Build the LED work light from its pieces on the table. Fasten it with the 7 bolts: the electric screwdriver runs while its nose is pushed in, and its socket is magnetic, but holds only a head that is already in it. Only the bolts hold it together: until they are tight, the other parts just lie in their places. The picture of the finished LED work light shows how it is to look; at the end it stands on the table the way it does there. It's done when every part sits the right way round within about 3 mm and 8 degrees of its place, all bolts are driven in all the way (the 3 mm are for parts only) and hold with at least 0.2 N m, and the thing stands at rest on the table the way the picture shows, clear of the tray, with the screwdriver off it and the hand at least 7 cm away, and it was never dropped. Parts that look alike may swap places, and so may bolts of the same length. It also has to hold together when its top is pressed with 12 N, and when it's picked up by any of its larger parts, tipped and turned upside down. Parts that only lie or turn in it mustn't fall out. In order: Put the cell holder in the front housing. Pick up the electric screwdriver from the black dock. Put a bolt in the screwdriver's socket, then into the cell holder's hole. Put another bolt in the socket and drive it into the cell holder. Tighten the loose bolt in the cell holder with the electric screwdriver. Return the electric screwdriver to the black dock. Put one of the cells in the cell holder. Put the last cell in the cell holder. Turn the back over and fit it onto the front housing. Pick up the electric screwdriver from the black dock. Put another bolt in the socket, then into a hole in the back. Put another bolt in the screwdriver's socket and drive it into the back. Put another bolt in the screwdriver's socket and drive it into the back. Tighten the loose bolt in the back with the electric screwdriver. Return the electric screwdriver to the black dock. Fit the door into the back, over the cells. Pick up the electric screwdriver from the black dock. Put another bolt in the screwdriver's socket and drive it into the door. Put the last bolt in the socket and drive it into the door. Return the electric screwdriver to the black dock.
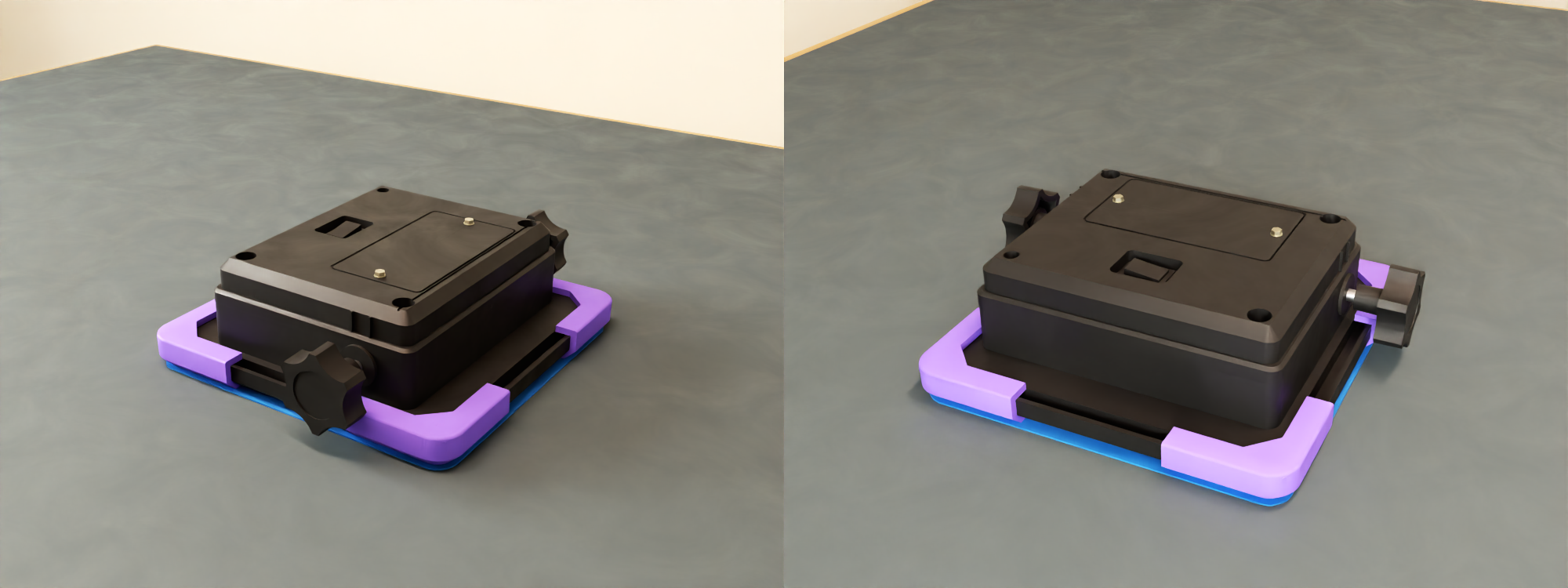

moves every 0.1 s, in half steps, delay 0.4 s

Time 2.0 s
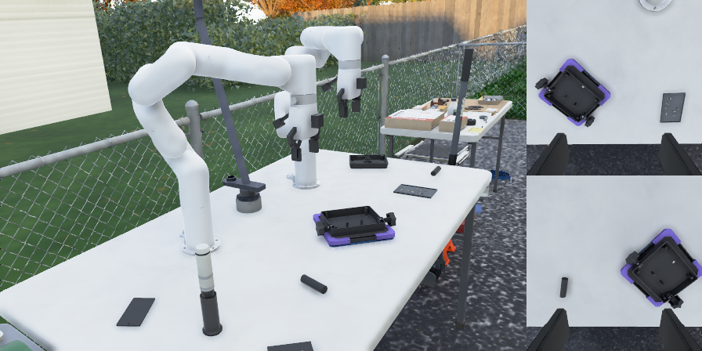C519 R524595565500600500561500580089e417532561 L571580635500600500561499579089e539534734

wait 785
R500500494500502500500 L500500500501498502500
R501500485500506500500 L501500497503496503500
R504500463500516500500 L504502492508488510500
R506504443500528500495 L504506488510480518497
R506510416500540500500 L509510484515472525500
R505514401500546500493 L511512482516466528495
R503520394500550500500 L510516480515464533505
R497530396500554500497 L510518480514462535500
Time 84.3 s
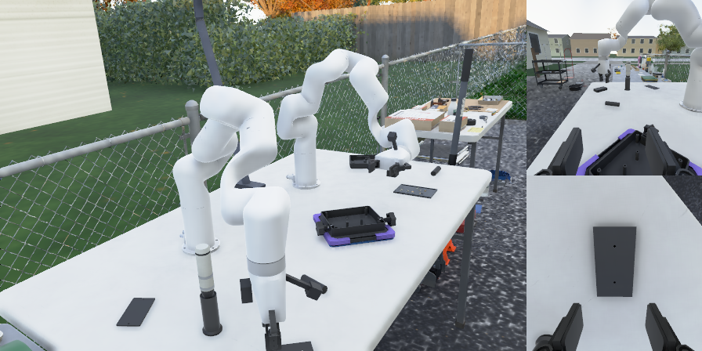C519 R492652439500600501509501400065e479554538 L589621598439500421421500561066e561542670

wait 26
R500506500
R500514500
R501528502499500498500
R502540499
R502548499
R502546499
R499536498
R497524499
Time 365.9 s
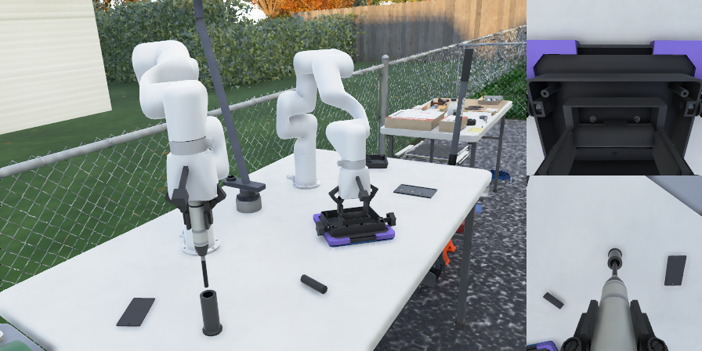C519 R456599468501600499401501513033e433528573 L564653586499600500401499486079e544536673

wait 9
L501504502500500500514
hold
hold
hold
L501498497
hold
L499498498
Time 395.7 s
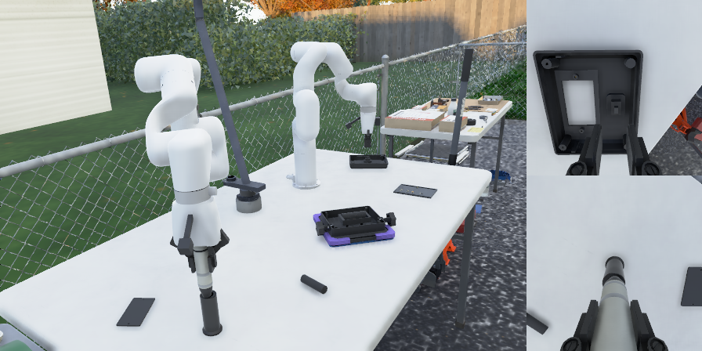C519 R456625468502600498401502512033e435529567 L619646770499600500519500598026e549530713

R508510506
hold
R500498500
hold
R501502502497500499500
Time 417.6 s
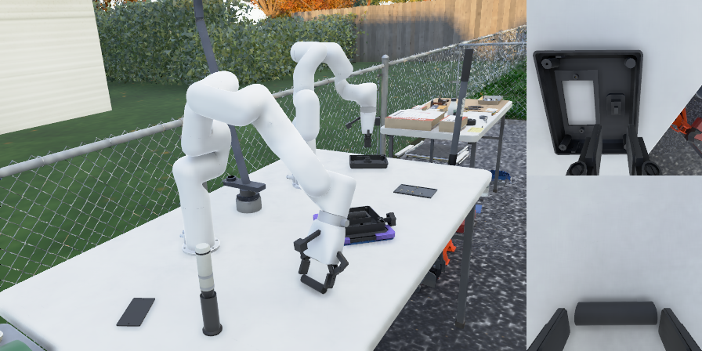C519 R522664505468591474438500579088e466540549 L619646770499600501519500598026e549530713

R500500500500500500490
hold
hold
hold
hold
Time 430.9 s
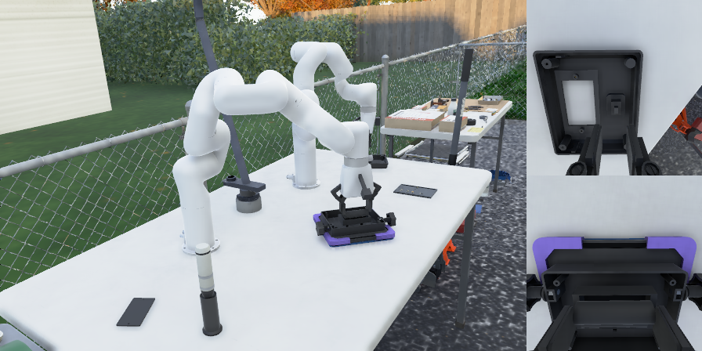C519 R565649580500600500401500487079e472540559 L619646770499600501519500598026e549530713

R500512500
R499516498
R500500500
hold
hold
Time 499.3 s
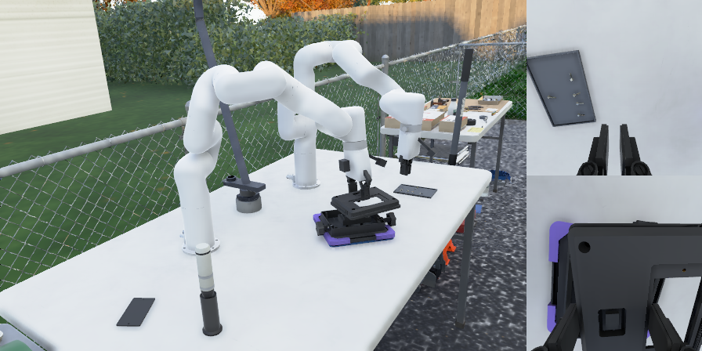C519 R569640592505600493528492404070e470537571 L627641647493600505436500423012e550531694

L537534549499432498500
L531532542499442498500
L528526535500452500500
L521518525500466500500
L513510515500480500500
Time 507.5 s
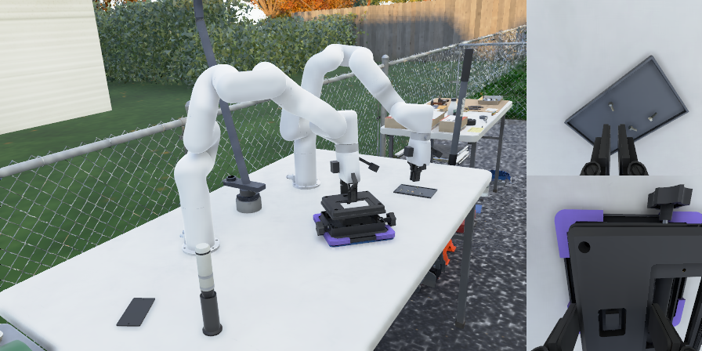C519 R562644597502600492514492401070e470537573 L643656668492600498527500404008e562536687

R500512500
R499512498499500496500
R500510500499500496500
R498510501
R500508500
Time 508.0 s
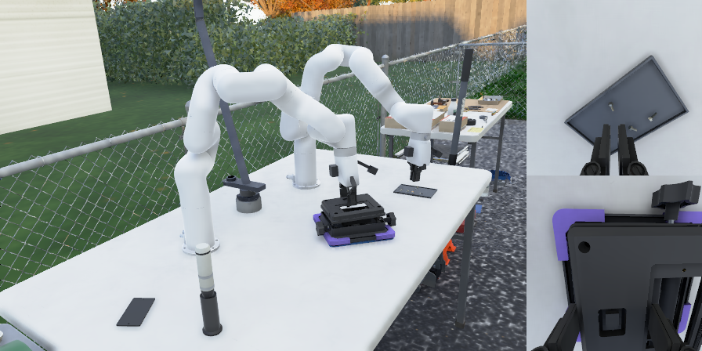C519 R562647598505600492514491401070e470537573 L643656668492600498527500404008e562536687

R498506501
R498504501
R498502501
R497502499499500503500
R499504498500500506500
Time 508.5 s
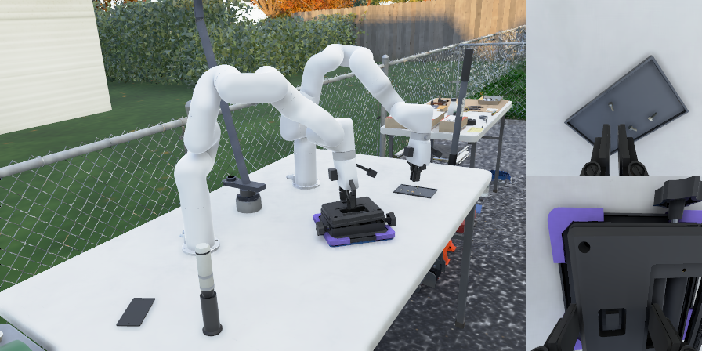C519 R562650598506599491514491401070e471537573 L643656668492600498527500404008e562536687

R500506500498500507500
R500506500498502507500
hold
R502502499
hold
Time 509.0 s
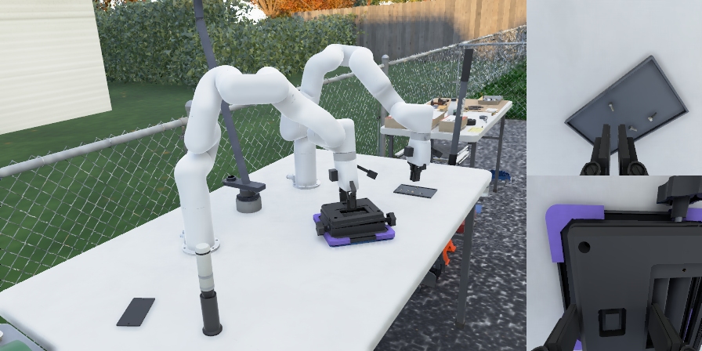C519 R562651598504600491514491401070e472538573 L643656668492600498527500404008e562536687

R502502499
R499502498500500500500
hold
hold
R500502500
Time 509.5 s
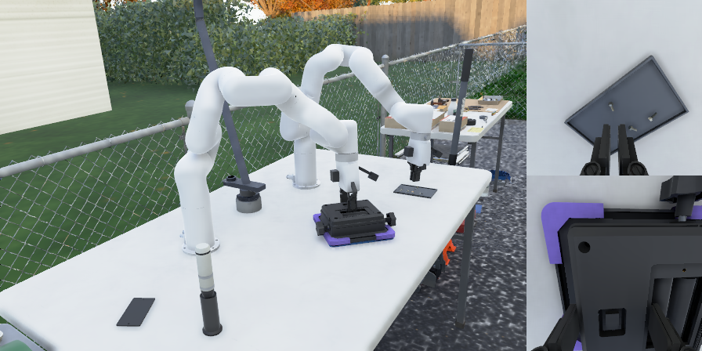C519 R562652598501600491514491401070e474539573 L643656668492600498527500404008e562536687

hold
hold
hold
hold
hold
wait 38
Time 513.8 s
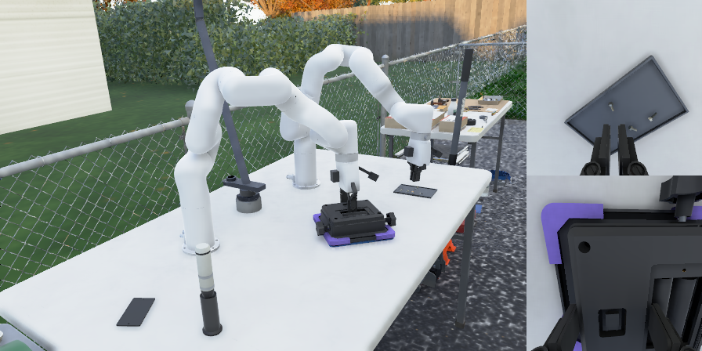C519 R562652598502600491514491401070e474539573 L643656668492600498527500404008e562536687

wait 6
R500500500498500501514
R500500500498500501512
hold
hold
hold
R500498500
R500494500
R500484500
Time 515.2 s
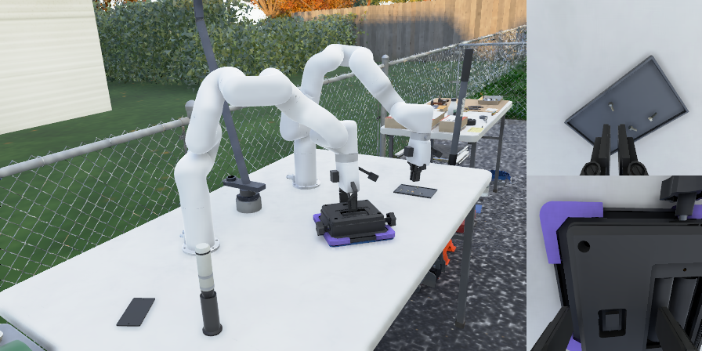C519 R562652598501600491514490401085e474539573 L643656668492600498527500404008e562536687

R500474500
R502474499
R500482500
hold
R500496500
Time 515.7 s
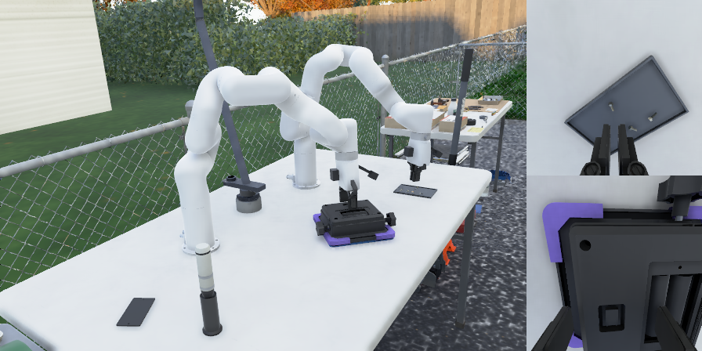C519 R562650598501600490514490401082e473539573 L643656668492600498527500404008e562536687

hold
R500500500
hold
hold
hold
hold
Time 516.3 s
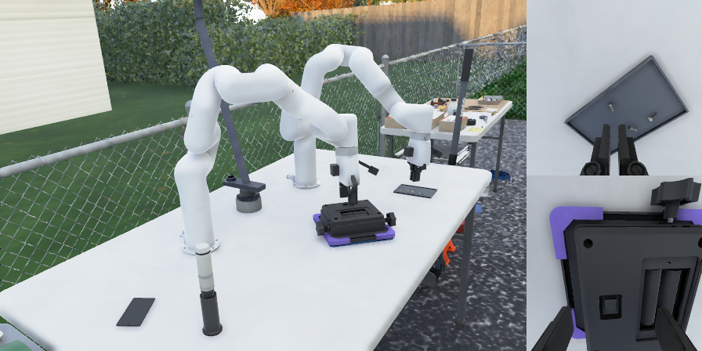C519 R562646598501600490514490401082e472537574 L643656668492600498527500404008e562536687

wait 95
R499500496
R497498491500502500500
R489492474500504500503
R483486455502506499500
R473480433503510501496
R465476419503512501500
R456474411502514499492
R451474409502514499500
R447474410503514501500
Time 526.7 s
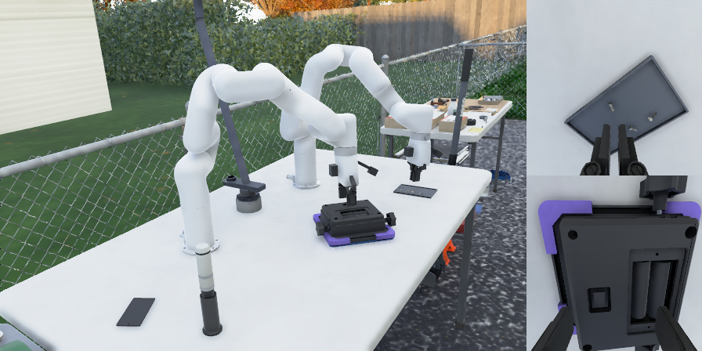C519 R560645593501600491512491401082e468536573 L643656667492600498527500404008e562536687

R448468412501514502500
R444468415501514502496
R442468420503514501500
R439468417503516501500
R439466413502514499500
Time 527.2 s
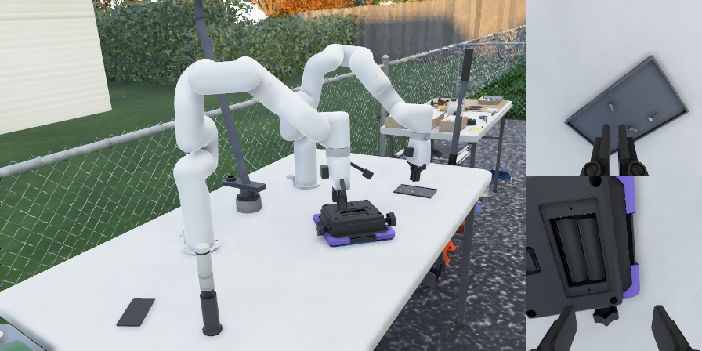C519 R549638571500600492500492400077e454531572 L643656668492600498527500404008e562536687

R439468411501514502496
R439466411501514502500
R438466415501514502500
R436466414502516499500
R436468420502514499495
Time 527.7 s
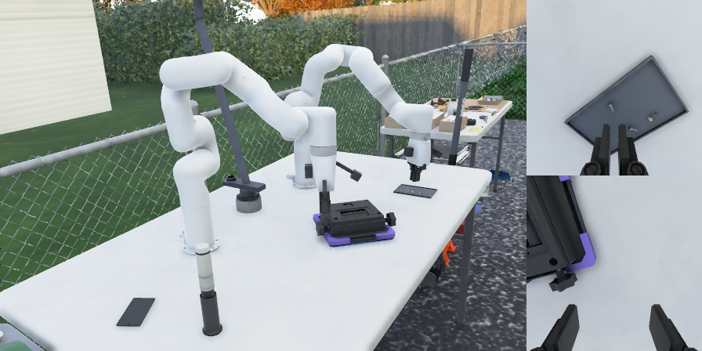C519 R534630549499600494487494401073e439528576 L643656668492600498527500404008e562536687

R435468418502514499500
R433472419501514502500
R431474420501514502500
R430476422501514502497
R429476425502514499500
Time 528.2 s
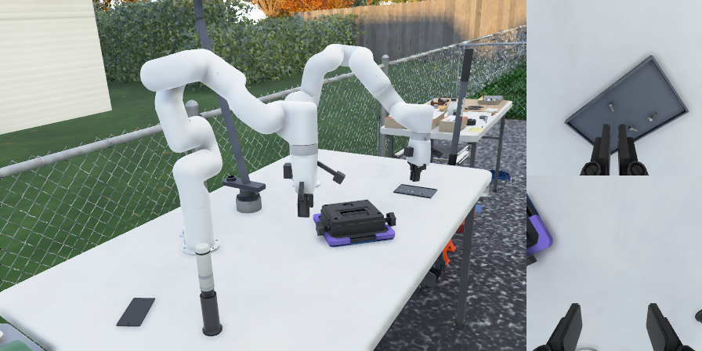C519 R518621527499600496475495403063e429529579 L643656668492600498527500404008e562536687

R429476425502514499500
R426476423500514500500
R424480424501514502500
R420480423502516499500
R418482426502516499500
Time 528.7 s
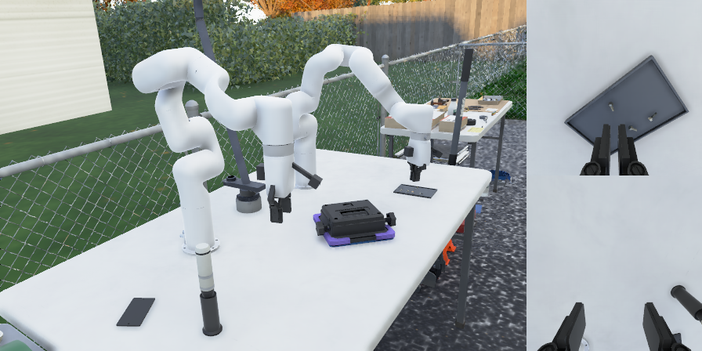C519 R500615506499600497463497407061e426529580 L643656668492600498527500404008e562536687

R416484425500514500500
R418492432501512502500
R417496433500514500500
R425500445502514499500
R432500453502512499500
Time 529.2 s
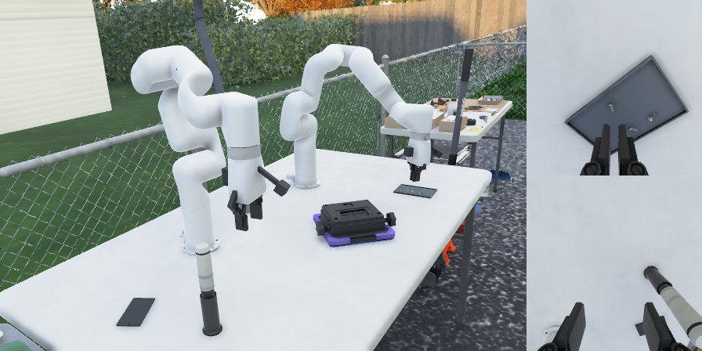C519 R480609486499600499451498413061e427529578 L643656668492600498527500404008e562536687

R451498468500508500500
R468500481
R487500492
hold
hold
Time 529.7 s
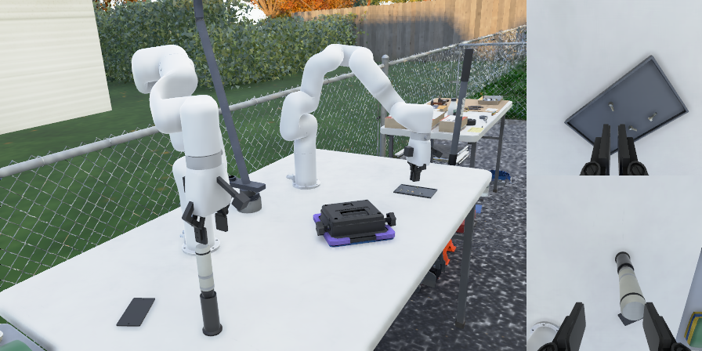C519 R461608471500600500441500419061e431529572 L643656668492600498527500404008e562536687

R502500499
hold
hold
hold
hold
hold
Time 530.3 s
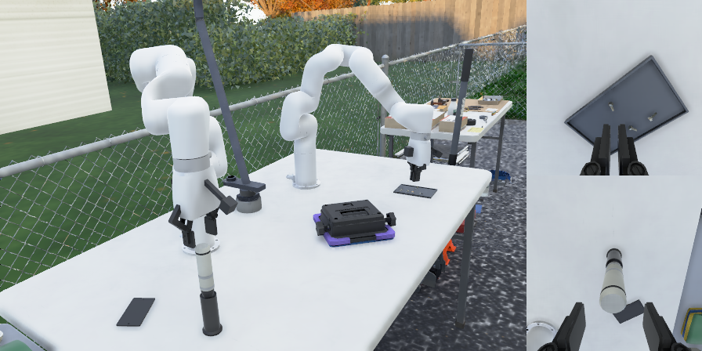C519 R456608468499600500440500420061e432529570 L643656668492600498527500404008e562536687

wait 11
R500508500497502499500
R499516503
R497532503497500499500
R498542501496500499500
R498552501
R502550499
R500546500
R499544503
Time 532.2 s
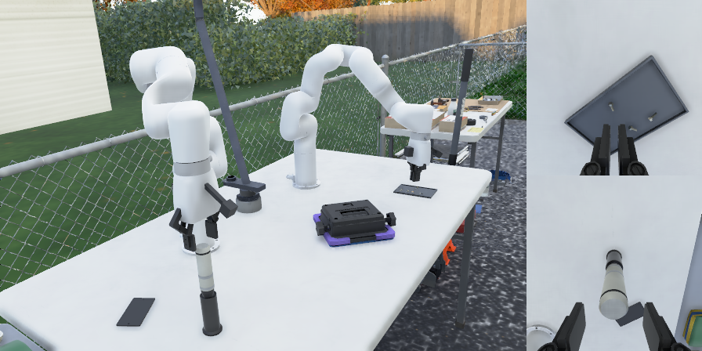C519 R456611468500600498439499421061e431529571 L643656668492600498527500404008e562536687

R499534503
R500524500
R501514497
R500508500
hold
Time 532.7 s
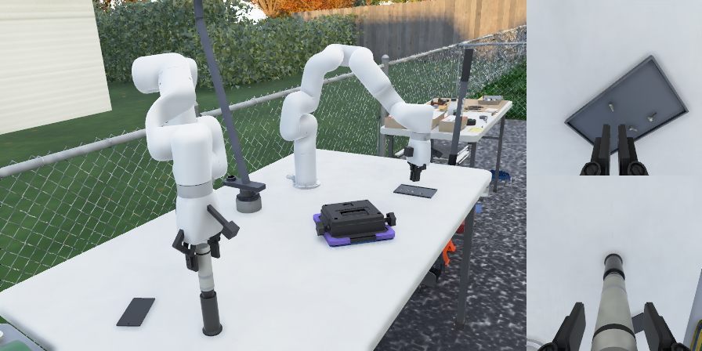C519 R456624468500600498439498421061e433529568 L643656668492600498527500404008e562536687

R500500500
hold
R500500500500498500460
R500500500500498500460
R500500500500500500460
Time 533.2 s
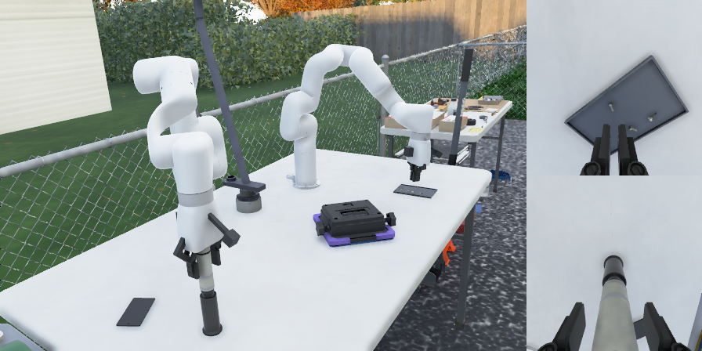C519 R456627469500600497439498421061e434529567 L643656668492600498527500404008e562536687

hold
R500500500500500500460
R500500500500500500460
R500500500500500500465
hold
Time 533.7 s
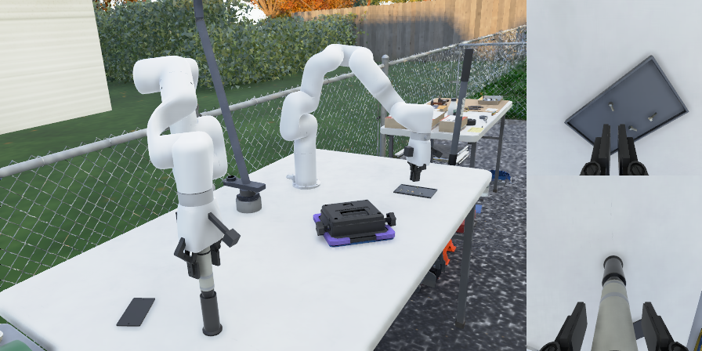C519 R456627468500600497440498420053e434529567 L643656668492600498527500404008e562536687

hold
hold
hold
hold
hold
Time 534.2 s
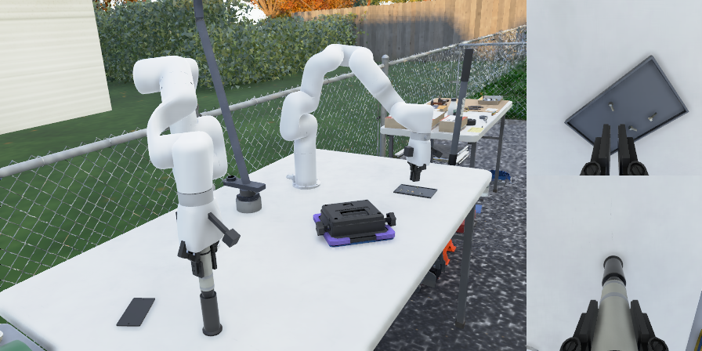C519 R456627468500600497439498420034e434529567 L643656668492600498527500404008e562536687

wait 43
R500498500 L500502500500498500500
R500494500 L498504501500494500500
R500484500 L498508501500488500500
R498464501 L498514501500480500500
R499444498 L500520500500472500500
R501424497 L498524501500472500500
R504414499 L500526500500474500500
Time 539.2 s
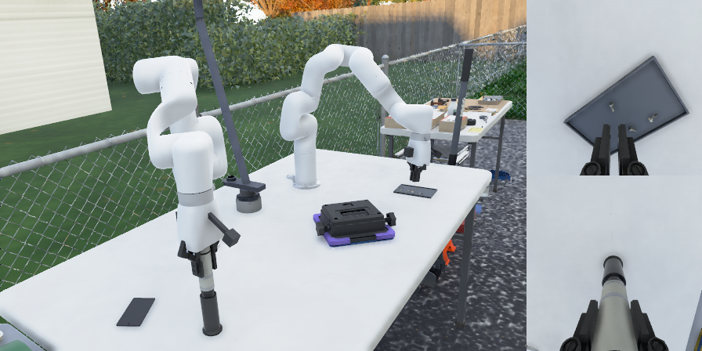C519 R456627468500600497439498420034e434529567 L643657668492600498529500404008e562536687

R503408497 L498524501500484500500
R501414497 L500520500e507508483
R501422497 L500516500500498500500
R500438500 L500514500
R503462501 L502508499
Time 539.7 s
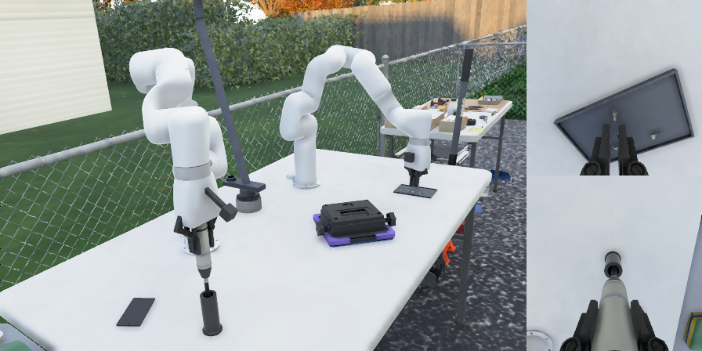C519 R456609468500600497439498421034e430529572 L643663667492600496550500414008e565538684

R500478500 L500506500
R502490499
hold
hold
R500498500 L500502500500500500495
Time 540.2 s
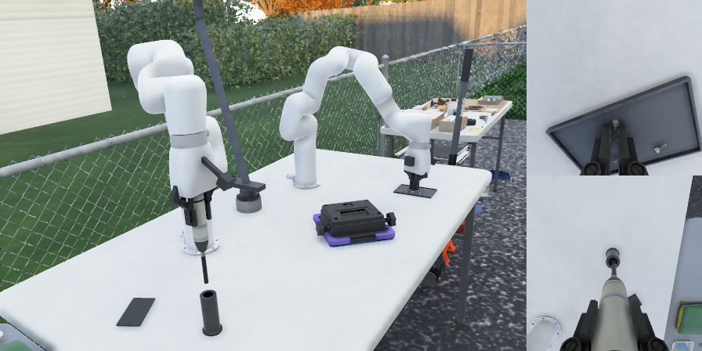C519 R456595468500600497439498420034e430529573 L643666668492600496551500414008e566539681

hold
hold
hold
L500500500500500500494
hold
hold
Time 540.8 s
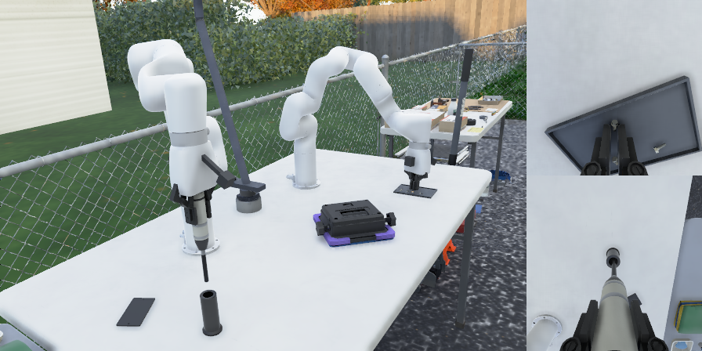C519 R456595468500600497439498420034e430529573 L643666668493600496551500414004e566539681

hold
hold
hold
hold
hold
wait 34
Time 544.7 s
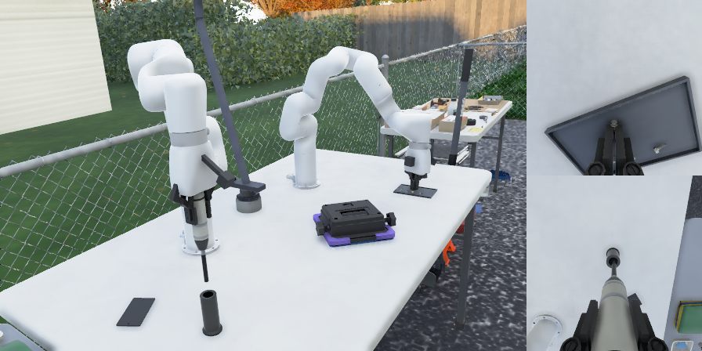C519 R456595468500600497439498420034e430529573 L643666668493600496551500414002e566539681

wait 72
R503498503 L498498501
R509496508 L498494501
R524494522 L499486498500502500500
R540492537 L499478498500506500500
R559490556 L498472494500516500500
R567486568 L493472492500528500500
R576484576 L488476483500546500500
R576484578 L483486480501558502500
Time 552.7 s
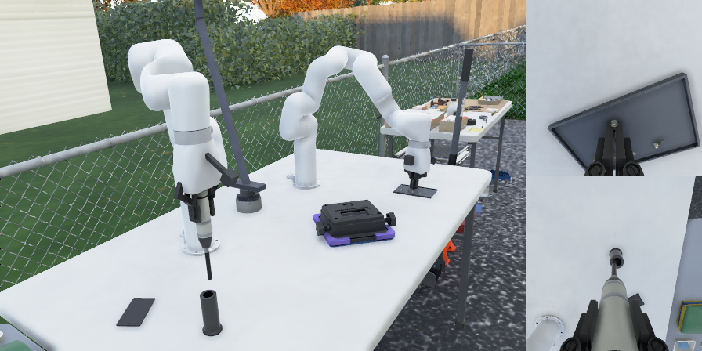C519 R459595471500600497439498421034e429529574 L642664667493600496550500414002e565538682

R576486582502500499500 L479490475501568502500
R570488584 L477492476500572500500
R564492586 L475490477500574500500
R566492585 L474492479500570500500
R568492589 L473490477500572500500
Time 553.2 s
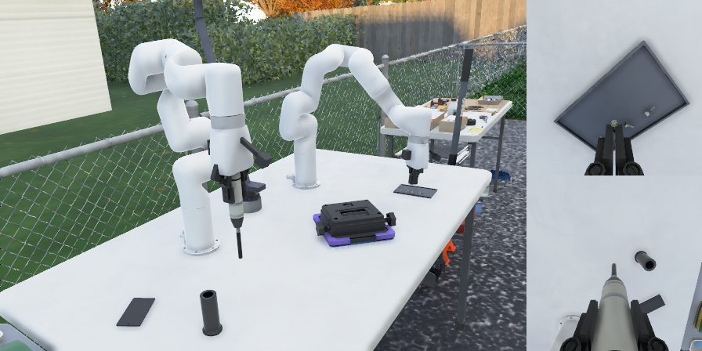C519 R477592489500600497439497421034e424530583 L640658664491600499516500401002e562536685

R567494587 L473494482500572500500
R565496588 L470494480501572502500
R566496590 L471492482500572500500
R563496587502500499500 L468492481498570501500
R563496589 L468492481495570497500
